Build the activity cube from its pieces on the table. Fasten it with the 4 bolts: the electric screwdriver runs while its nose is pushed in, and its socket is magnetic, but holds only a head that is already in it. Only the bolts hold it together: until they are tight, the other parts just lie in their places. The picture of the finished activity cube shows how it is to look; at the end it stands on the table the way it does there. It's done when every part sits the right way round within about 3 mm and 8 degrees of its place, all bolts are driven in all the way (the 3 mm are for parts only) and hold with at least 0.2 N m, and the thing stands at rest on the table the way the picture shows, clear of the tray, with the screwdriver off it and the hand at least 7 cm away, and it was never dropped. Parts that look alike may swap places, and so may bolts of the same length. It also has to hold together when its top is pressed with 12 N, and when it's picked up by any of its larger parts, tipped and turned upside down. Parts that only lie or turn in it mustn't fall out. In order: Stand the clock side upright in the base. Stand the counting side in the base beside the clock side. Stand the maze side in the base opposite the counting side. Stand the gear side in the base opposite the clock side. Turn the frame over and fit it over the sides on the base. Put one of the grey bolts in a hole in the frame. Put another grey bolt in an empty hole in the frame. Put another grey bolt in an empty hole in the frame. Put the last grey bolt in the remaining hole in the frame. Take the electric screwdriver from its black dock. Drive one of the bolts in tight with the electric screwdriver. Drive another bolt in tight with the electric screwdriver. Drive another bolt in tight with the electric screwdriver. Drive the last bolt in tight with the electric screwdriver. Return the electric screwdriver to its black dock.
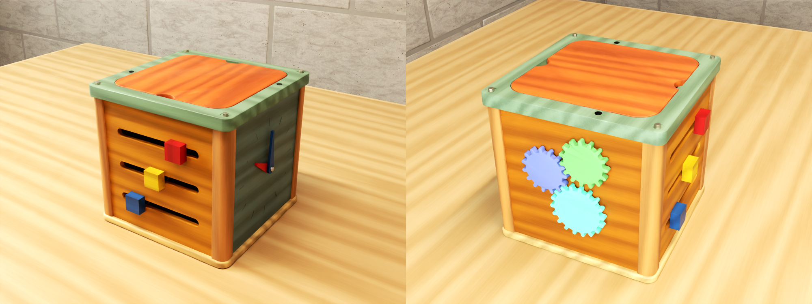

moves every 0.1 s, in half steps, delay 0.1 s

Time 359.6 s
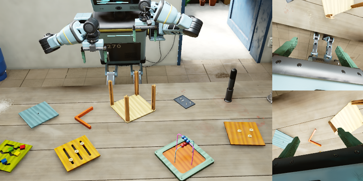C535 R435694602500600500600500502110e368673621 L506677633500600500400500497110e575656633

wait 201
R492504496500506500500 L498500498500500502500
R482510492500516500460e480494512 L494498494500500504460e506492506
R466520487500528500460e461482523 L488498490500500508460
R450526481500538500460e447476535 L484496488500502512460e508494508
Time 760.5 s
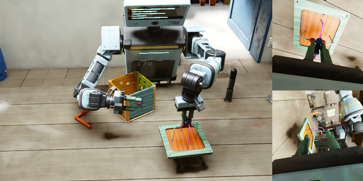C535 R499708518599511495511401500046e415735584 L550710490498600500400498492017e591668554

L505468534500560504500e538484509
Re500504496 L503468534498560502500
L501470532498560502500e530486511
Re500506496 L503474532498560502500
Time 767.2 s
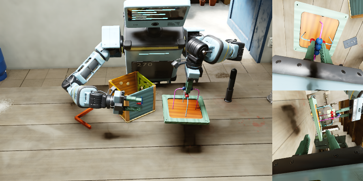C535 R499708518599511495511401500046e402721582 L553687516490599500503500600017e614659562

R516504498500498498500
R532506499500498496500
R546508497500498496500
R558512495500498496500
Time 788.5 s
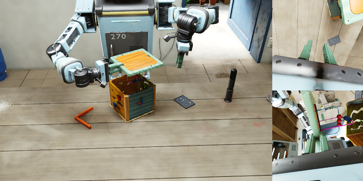C535 R474678562585500552500600500014e385677596 L544669547490599500504500600033e591630609

B484480500
B488485500
B492489500
hold
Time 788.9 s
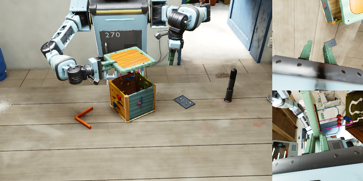C535 R465678569585500552500600500014e375677603 L535669553490599500504500600033e582630616

L502502498
hold
hold
hold
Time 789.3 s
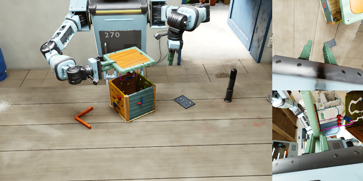C535 R465678568585500552500600500014e374677603 L535670553489599500504500600033e581630617

hold
hold
hold
hold
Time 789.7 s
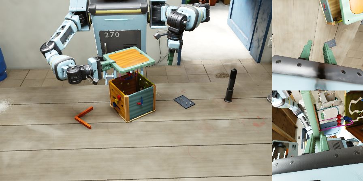C535 R465678569585500552500600500014e374677603 L535670553489599500504500600033e581630617

hold
hold
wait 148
R500502500
R502508498
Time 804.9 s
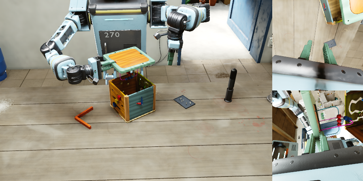C535 R465678569585500552500600500014e374677603 L535670553489599500504500600033e581630617

R502518496502498496500
R504532496502496496500
R504546498
R502560498
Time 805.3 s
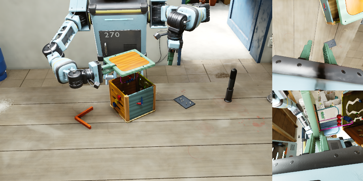C535 R466683568584499554501600501014e377679603 L535670553490599500504500600033e581630617

R502570498
R500570498502498498500
R500568498
R502562500
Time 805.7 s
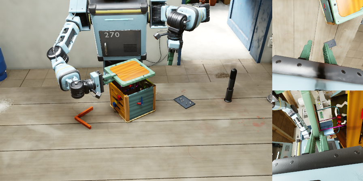C535 R465699567584499555501600501014e382685604 L535670553490599500504500600033e581630617

R502556502
R500544502
R500530504
R500518502
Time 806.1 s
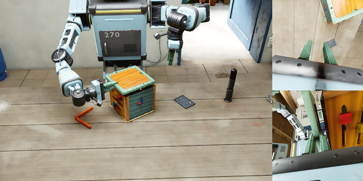C535 R466710567584499554500600501014e387690604 L535670553490599500504500600033e581630617

R500510502
R500504500
hold
hold
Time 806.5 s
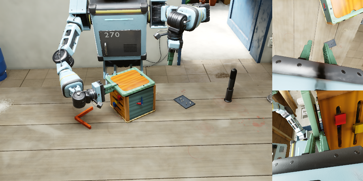C535 R466712568584499554500600501014e388691605 L535670553490599500504500600033e581630617

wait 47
R500500502
R500502502
R500506502
R500508502
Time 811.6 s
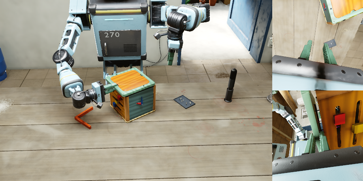C535 R466713568584499554500600501014e389691605 L535670553489599500504500600033e581630617

R500508502
R498506500500502498500
R500506500
R500508500
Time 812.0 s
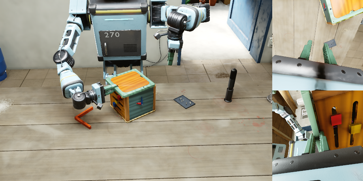C535 R465715568584499554500600500014e389692605 L535670553489599500504500600033e581630617

R500500500
hold
hold
R500498500
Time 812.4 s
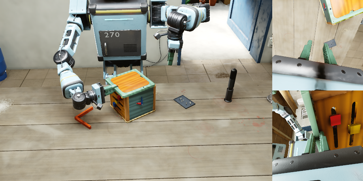C535 R466715568584499554501600500014e389692605 L535670553490599500504500600033e581630617

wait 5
R500500502500500500514
R500500502500500500508
R500500500
hold
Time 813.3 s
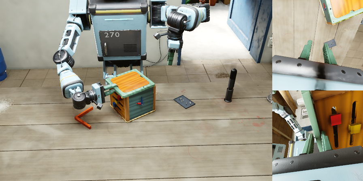C535 R466715568584499554501600500022e389692605 L535670553490599500504500600033e581630617

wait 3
R498500500
R494502496
R490500494
R490498494
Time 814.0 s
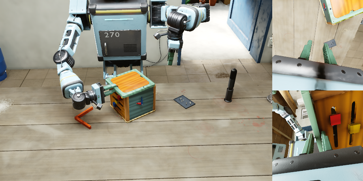C535 R465715568584499554501600500022e389692605 L535670553489599500504500600033e581630617

R490500494
R494500496
hold
hold
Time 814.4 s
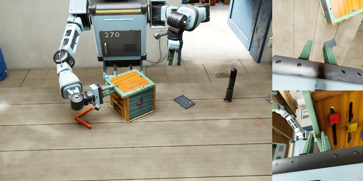C535 R463715566584499554501600500022e390691605 L535670553490599500504500600033e581630617

R500500500500500500478
hold
hold
hold
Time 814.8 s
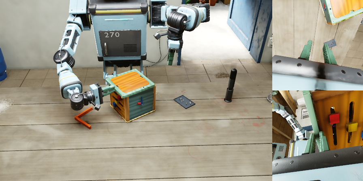C535 R463715566584499554501600500014e390691605 L535670553490599500504500600033e581630617

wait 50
R502500502
R506500502
R508500504
R508500504500498500500
R506500504
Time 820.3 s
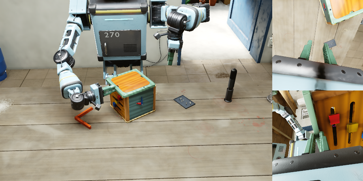C535 R464715567584499554501600500014e389691605 L535670553490599500504500600033e581630617

R508500504
R508500504
R506500504
R504500504
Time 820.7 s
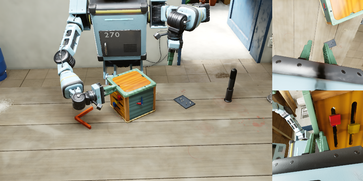C535 R465715567584499554501600500014e390692605 L535670553490599500504500600033e581630617

hold
hold
hold
hold
hold
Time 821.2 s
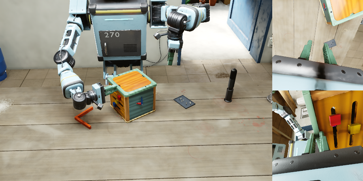C535 R466715568584499555500600500014e390692605 L535670553489599500504500600033e581630617

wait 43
R500500500
R500502500
R500506500
R500508500
R500508500
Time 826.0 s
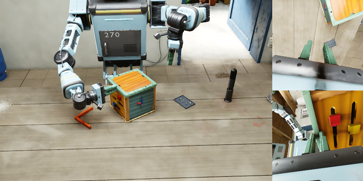C535 R466716568584499555501600501014e390692605 L535670553490599500504500600033e581630617

hold
hold
hold
hold
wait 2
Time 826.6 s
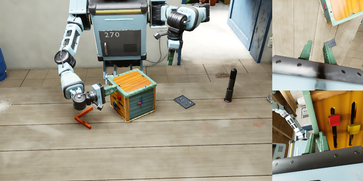C535 R466716568584498554502600501014e391692605 L535670553490599500504500600033e581630617

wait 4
Re506514506
hold
hold
hold
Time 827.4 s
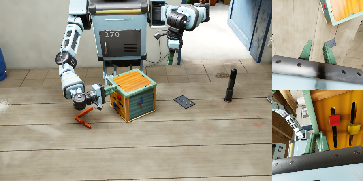C535 R466716568584498555502600501014e391694606 L535670553490599500504500600033e581630617

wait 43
R500508500500500502514
R500508500500500502510
hold
hold
hold
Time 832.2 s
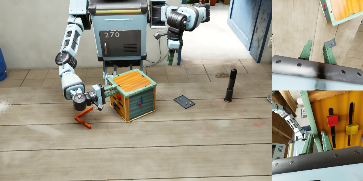C535 R466717568584499555501600501024e392694606 L535670553490599500504500600033e581630617

R496500498
R490500494
R482496490
R476492485
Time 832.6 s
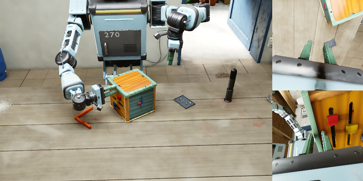C535 R465717567584499555501600501024e392693606 L535670553489599500504500600033e581630617

R474478483
R474462483
R480452486
R488450492
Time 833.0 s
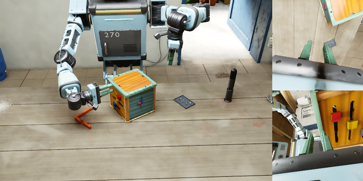C535 R459712564584499555501600501024e390690604 L535670553489599500504500600033e581630617

R494458496
R496470496
R498484498
hold
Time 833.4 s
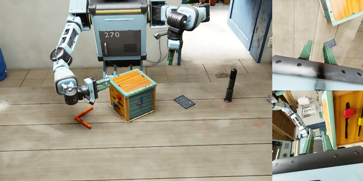C535 R458703563584499555501600501024e386687604 L535670553489599500504500600033e581630617

hold
hold
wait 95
L500502502
L504510506500498500500
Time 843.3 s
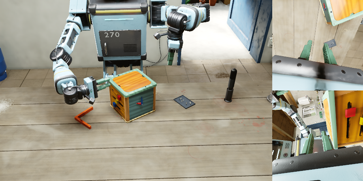C535 R457702562584499555501600501024e386687604 L535670553490599500504500600033e581630617

L510522512500494498540
L515540522502490498540
L521556531502488498540
L529572539500484498500
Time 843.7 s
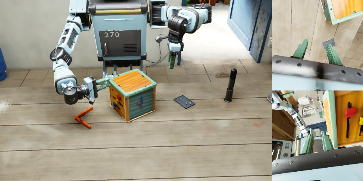C535 R457702562584499555501600501024e386687604 L537676557491600500498499600061e584633619

L535584543500482496500e545530539
L537586545502482496500
L535584545502480498500
L533588545502480498500
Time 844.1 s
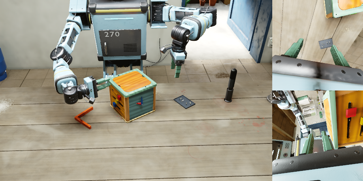C535 R457702563584499555501600501024e386686604 L545694566493600500485499599080e594639627

L533584545502482496500
L533584545502482496500
L533584547500480496500e527524539
L533584547500480496500
